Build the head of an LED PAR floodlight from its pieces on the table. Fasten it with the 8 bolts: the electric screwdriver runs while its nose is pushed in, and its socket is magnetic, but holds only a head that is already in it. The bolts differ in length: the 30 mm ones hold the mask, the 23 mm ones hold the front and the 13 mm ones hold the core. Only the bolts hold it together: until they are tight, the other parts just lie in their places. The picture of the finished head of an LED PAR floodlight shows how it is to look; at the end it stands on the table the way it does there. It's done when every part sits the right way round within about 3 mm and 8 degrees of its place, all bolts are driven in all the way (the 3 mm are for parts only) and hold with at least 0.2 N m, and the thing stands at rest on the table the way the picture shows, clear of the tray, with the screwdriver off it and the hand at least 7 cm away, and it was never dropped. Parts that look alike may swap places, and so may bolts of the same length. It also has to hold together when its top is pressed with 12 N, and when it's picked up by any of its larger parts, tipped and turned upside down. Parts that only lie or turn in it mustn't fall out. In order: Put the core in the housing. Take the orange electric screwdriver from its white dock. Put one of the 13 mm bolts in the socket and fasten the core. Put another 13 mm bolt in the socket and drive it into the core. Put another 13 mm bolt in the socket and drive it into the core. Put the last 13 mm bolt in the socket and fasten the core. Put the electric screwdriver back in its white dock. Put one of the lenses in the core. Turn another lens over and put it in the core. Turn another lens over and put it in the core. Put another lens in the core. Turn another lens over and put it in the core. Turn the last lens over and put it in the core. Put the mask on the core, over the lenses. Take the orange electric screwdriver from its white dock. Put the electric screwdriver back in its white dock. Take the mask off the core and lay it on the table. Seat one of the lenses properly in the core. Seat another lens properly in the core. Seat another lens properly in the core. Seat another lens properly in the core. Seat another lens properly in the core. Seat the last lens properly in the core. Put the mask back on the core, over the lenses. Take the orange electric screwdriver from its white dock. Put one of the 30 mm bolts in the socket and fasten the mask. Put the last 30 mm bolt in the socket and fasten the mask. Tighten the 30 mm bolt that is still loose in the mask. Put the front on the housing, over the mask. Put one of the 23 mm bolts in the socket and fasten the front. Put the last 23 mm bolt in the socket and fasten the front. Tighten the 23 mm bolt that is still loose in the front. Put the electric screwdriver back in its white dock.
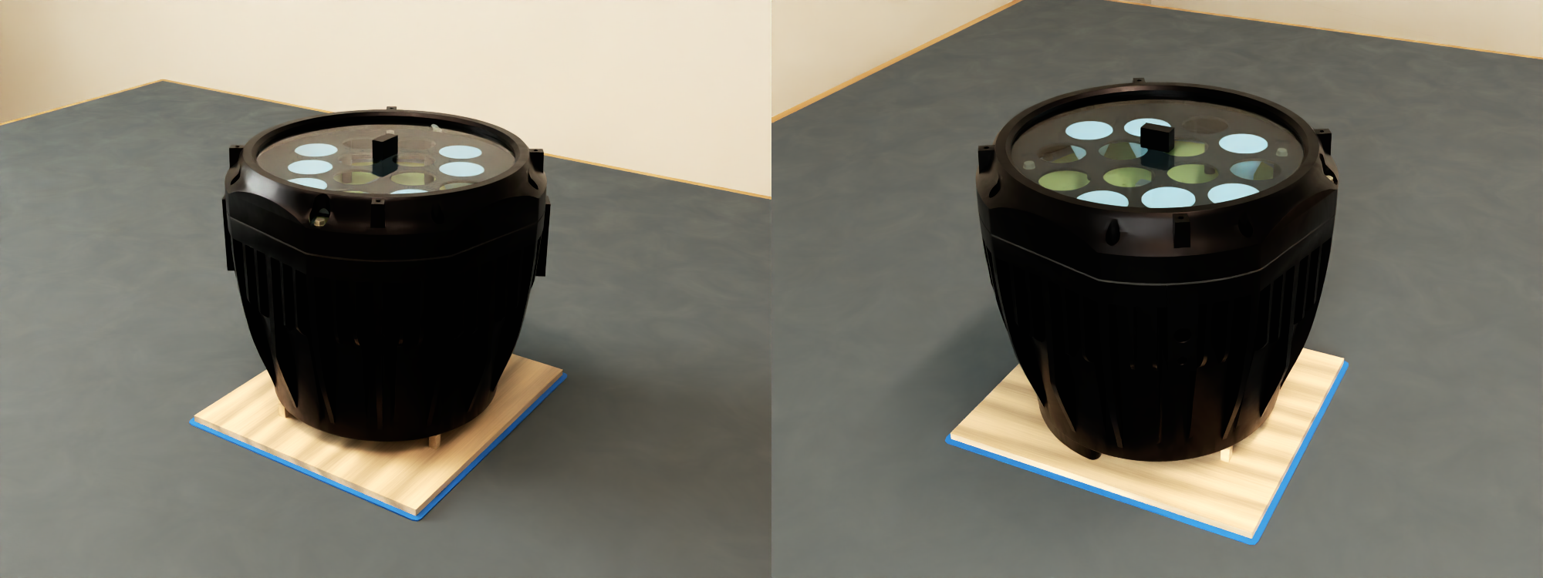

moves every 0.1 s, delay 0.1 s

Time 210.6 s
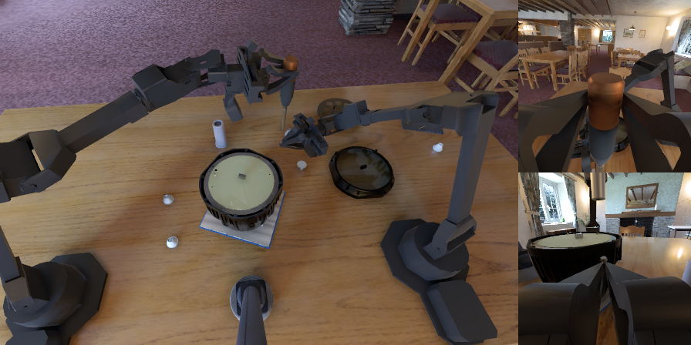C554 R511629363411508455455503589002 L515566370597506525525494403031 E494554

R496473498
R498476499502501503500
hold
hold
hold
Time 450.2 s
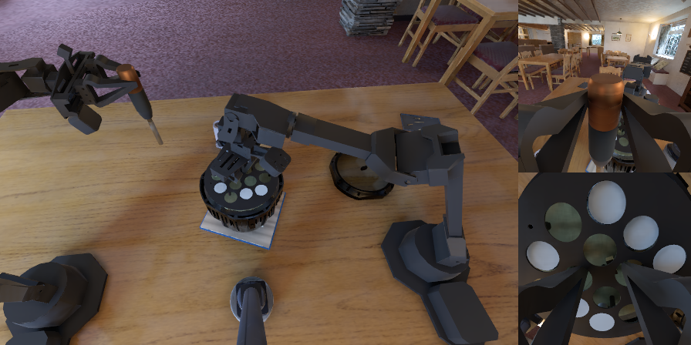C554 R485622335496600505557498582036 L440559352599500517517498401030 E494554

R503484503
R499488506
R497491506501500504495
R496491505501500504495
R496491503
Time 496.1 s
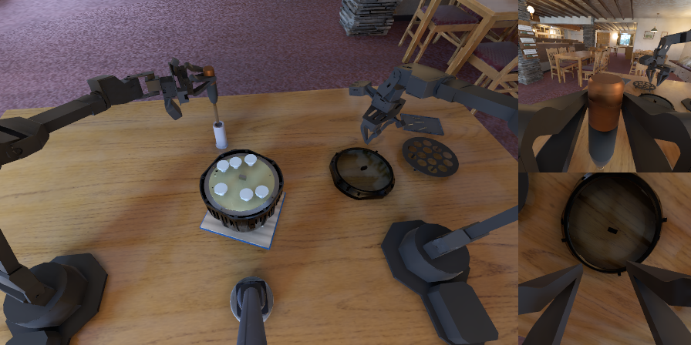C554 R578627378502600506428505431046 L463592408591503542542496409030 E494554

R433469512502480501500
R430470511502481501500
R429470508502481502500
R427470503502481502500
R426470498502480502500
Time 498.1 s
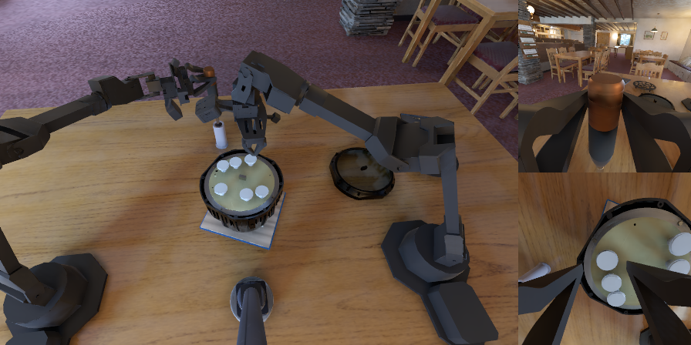C554 R492612350497600505507506400046 L463592408591503542542496409030 E494554

R500497496
R500490496
hold
hold
hold
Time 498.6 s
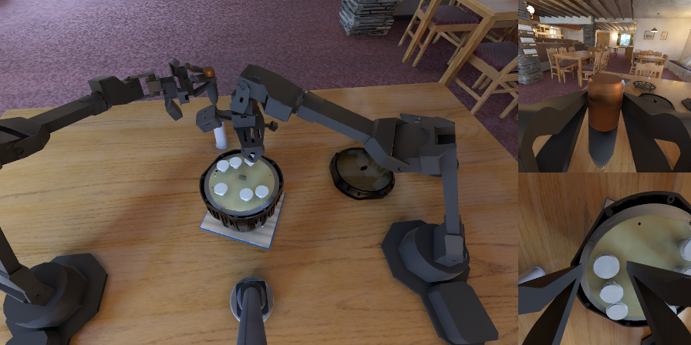C554 R492617349498600505508505400046 L463592408591503542542496409030 E494554

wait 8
L501487498
L500493499
L498503500
L496513501502499498500
L495519502
L494521503
L495520503
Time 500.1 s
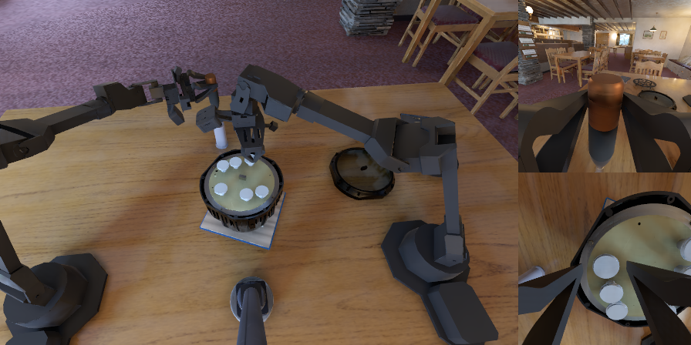C554 R492617349498600505508505400046 L463600408591503542542497409030 E494554

L495517503
L496511503502498497500
L497504502
L497497502
hold
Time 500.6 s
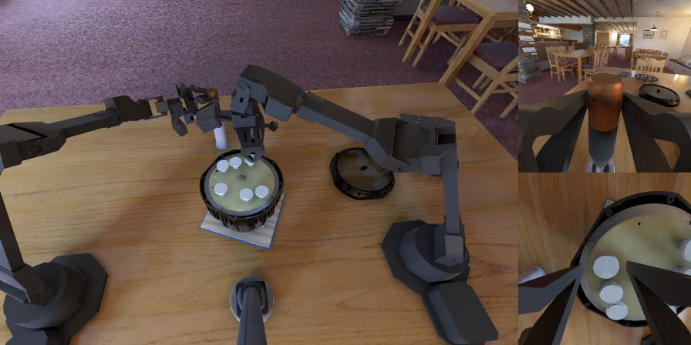C554 R492617349498600505508505400046 L462610408590503543543497410030 E494554

L499488501502500498500
hold
hold
hold
hold
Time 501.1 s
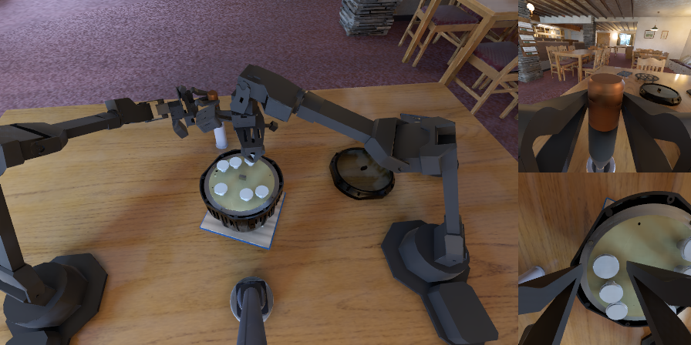C554 R492617349498600505508505400046 L462612409590503543543497410030 E494554

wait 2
L499486501
L501490499
L502495499
L501495502
L500494505
L500492506
L500490507
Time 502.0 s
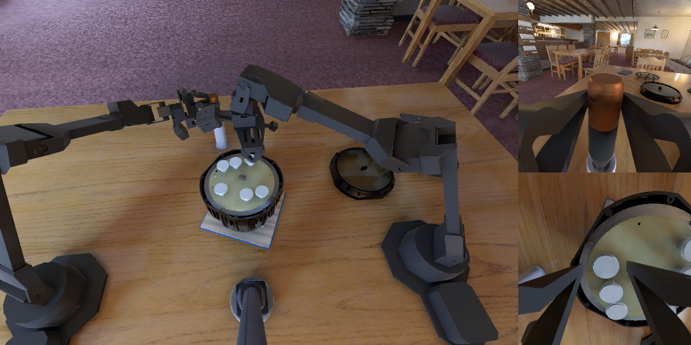C554 R492617349498600505508505400046 L462615409590504543543496410030 E494554

hold
hold
hold
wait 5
L498483506504499498526
L498485506
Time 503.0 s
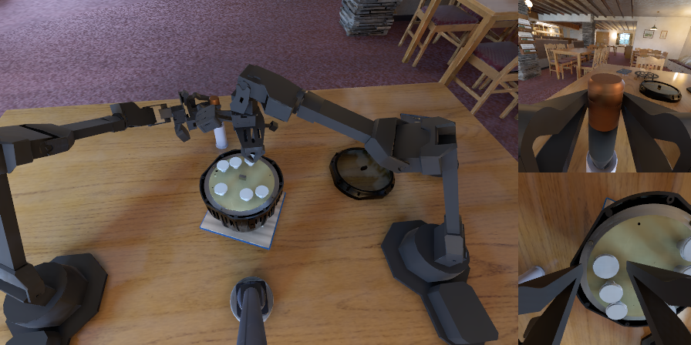C554 R492617349498600505508505400046 L463617409591504542542495410030 E494554

L498487505
L498490505502499499500
L498490504
hold
hold
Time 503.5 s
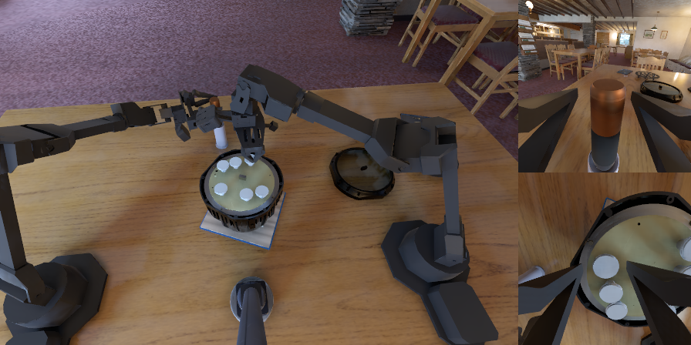C554 R492617349498600505508505400046 L463617410590503543543496410056 E494554

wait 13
R500484497
R498488496
R496493495
R496496495
R498497496
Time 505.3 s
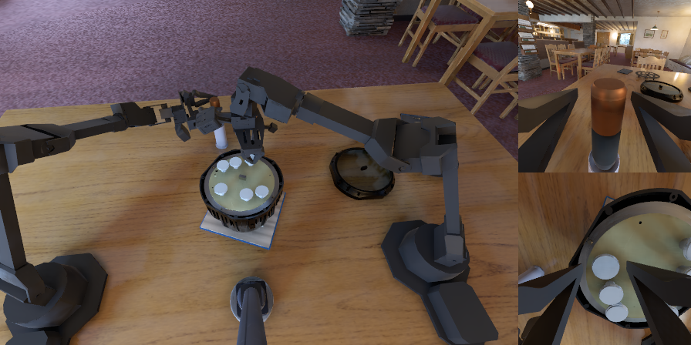C554 R491619349498600505508505400046 L463617410590503543543496410056 E494554

hold
R500488497501500504496
hold
hold
R500481498502500504496
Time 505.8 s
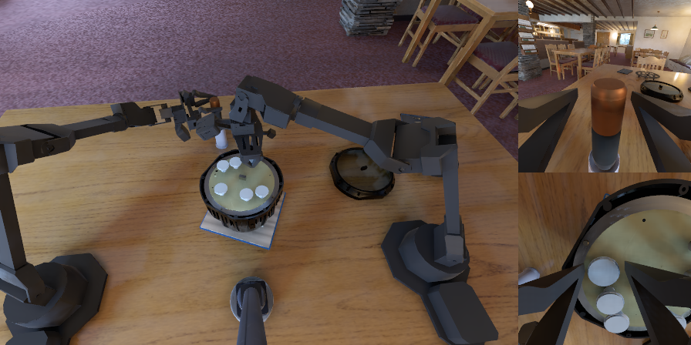C554 R491622349498600505508505400042 L463617410590503543543496410056 E494554

hold
R500481498502500504496
hold
R500481497501499504496
hold
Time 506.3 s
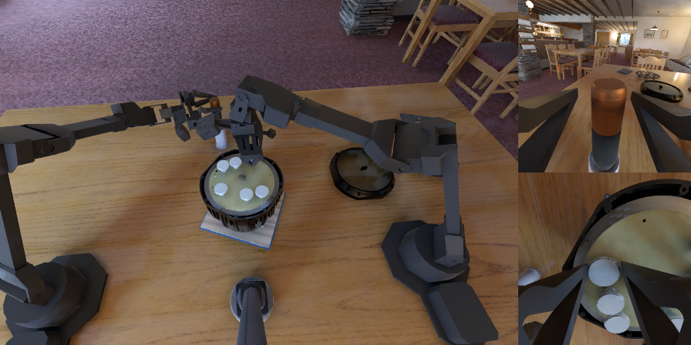C554 R491622349498600505508505400031 L463617410590503543543496410056 E494554

R500481497501499504496
hold
R499481498
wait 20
R498478498
R499476500
R500475505
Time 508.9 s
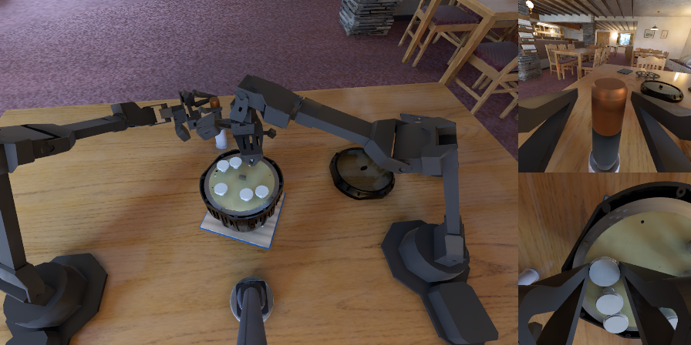C554 R491621349499600505508505400031 L463617410590503543543496410056 E494554

R501478507
R501482505
R500485502
hold
hold
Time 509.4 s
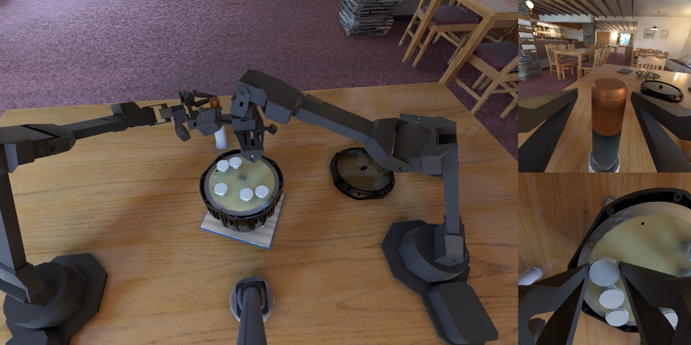C554 R491619350498600505509505401031 L463617410590503543543496410056 E494554

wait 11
R499486498
R499487498
R499488497
R499489497
R499489496
R499489497
hold
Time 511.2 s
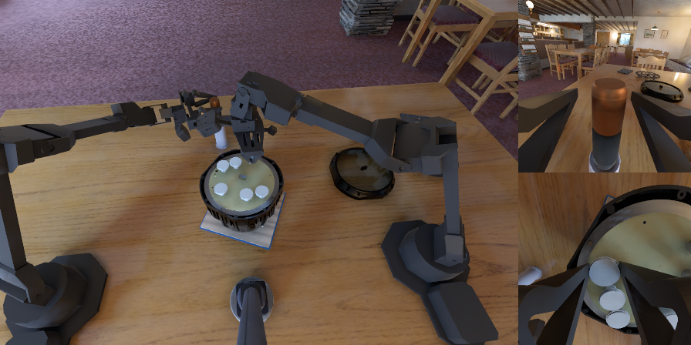C554 R491621350498600505509505401031 L463617410590503543543496410056 E494554

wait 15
R499484497
R498483497
R498480499
R499478502
R500479502
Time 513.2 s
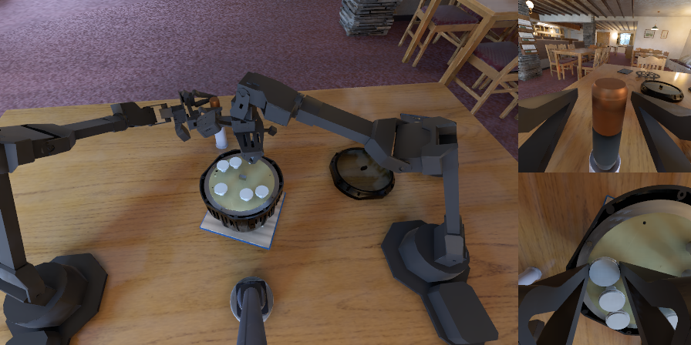C554 R491619349498600505509505401031 L463617410590503543543496410056 E494554

R500484499
R500487498
hold
R500487497
hold
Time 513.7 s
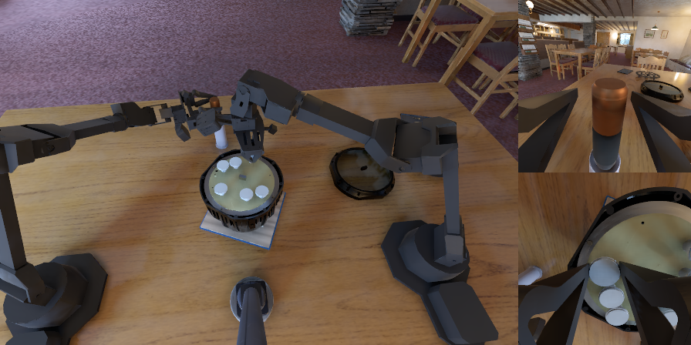C554 R491619349498600505509505401031 L463617410590503543543496410056 E494554

hold
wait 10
R500486498
R500487497
R499487497
R499486497
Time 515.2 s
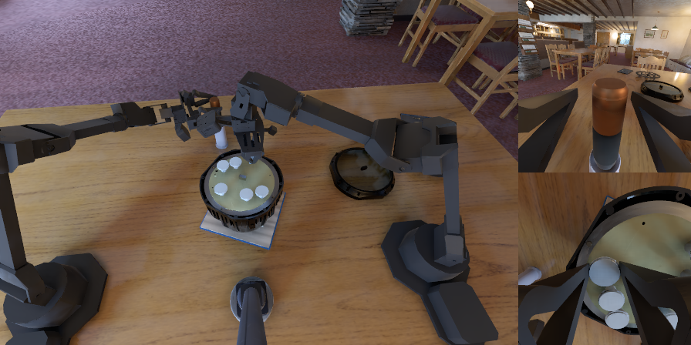C554 R492620349498600505509505401031 L463617410590503543543496410056 E494554

R499486497
hold
hold
hold
hold
hold
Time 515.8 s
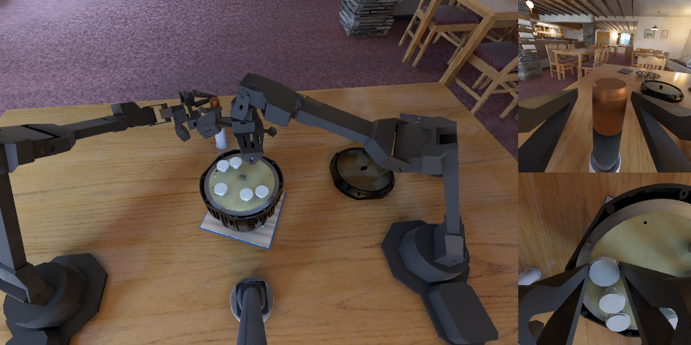C554 R491621349498600505509505401031 L463617410590504543543496410056 E494554

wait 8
R500484497502500504515
R500484497502500504514
hold
hold
hold
hold
hold
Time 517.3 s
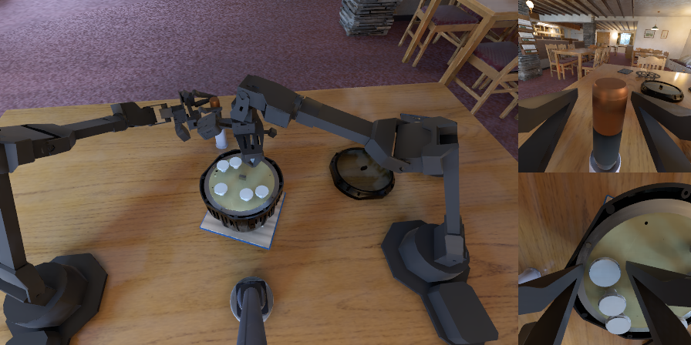C554 R492622349498600505509505401045 L463617410590504543543496410056 E494554

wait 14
R499482497501500504500
R498485498501500503500
R497484499
R497480500
R497473499
R499463494502499504500
R502457486502497505500
R506456474502495504500
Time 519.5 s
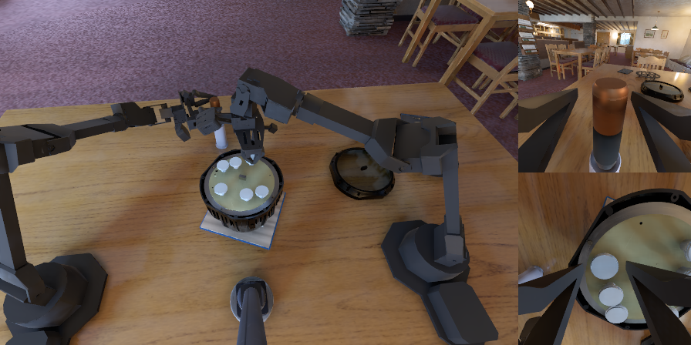C554 R492616349498600505509505401045 L463617410590504543543496410056 E494554

R509455462502492504504
R513456453502490504500
R516466450501489504500
R518477452501489503497
R517488459501491504500
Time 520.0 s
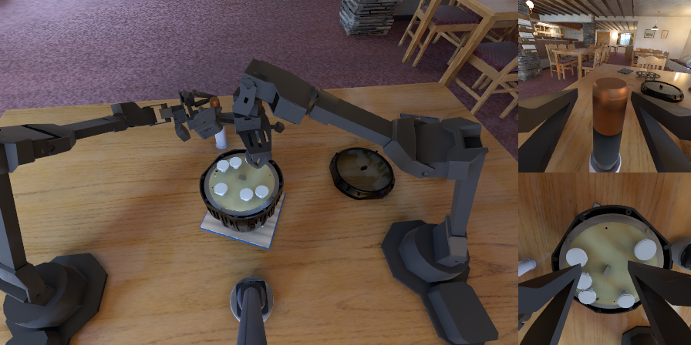C554 R495608337498600505517506402049 L463617410590504543543496410056 E494554

R514499469500493504500
R509506479
R505508488
R502506493501499503500
R500500495
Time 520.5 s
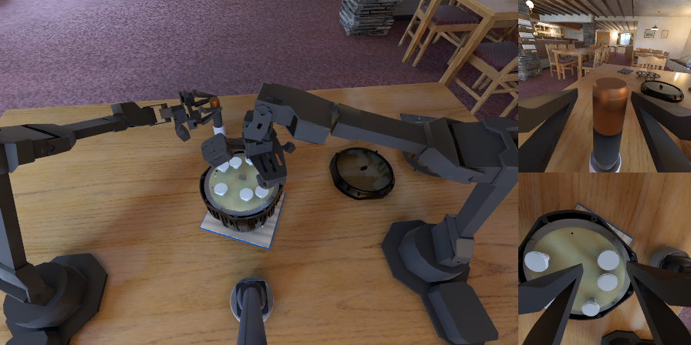C554 R499613325497600505526505404046 L463617410590504543543496410056 E494554

R500494496
hold
hold
hold
hold
